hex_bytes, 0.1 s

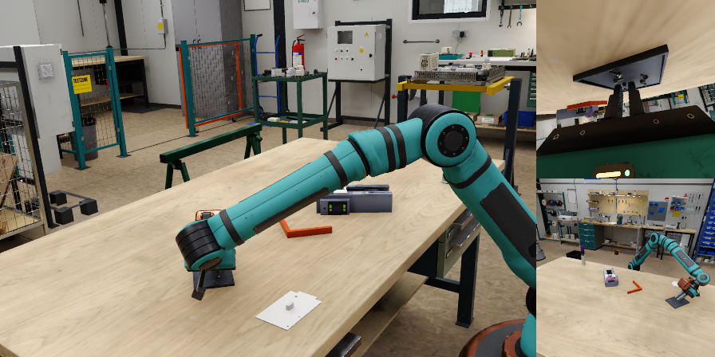R -153 581 1132, 3 63 77, -100 1 2, 11. Base. Camera 1361, -1 30 95, 100 5 0

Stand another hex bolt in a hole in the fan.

800800800800800800E5C800800800
